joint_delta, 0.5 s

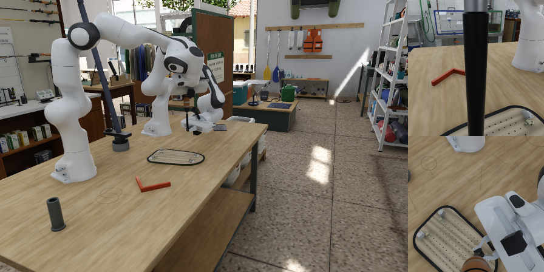R joints 16 6 21 113 34 72 66, 441 48 341, -43 39 -82, 67 74 0, 33. L joints 18 23 -3 136 87 84 22, 443 60 157, -25 -96 -14, -97 25 0, 2. Camera 1134 -1221 605, -40 86 -32, 91 42 -2

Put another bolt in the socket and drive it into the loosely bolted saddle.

R500501500499499501501490 L476542509482511573471502
